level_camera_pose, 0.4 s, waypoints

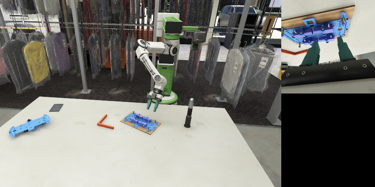R 95 704 1099, -31 82 -47, 84 1 -55, 46. Base. Camera 810, 1 46 89, 100 -2 0
R524676525469582453584501445046 B500500500

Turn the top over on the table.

B500498500
